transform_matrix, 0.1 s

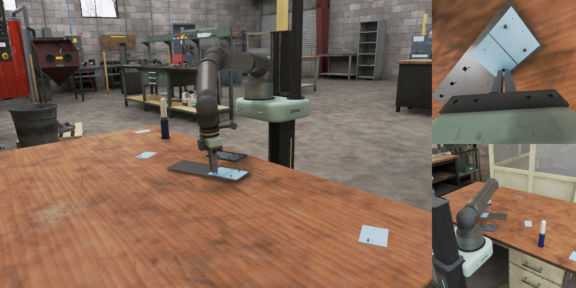R 608 367 792, -8 2 -100, 31 95 0, 5. Base. Camera 1322 1353 1209, -57 -78 -26, -80 60 -3
matrix: -0.946 0.315 -0.075 0.608 0.314 0.949 0.020 0.367 0.078 -0.004 -0.997 0.792; gripper: 0.005
base: 0.000 0.000 0.000

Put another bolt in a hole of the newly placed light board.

matrix: -0.946 0.315 -0.075 0.608 0.314 0.949 0.021 0.367 0.077 -0.004 -0.997 0.791
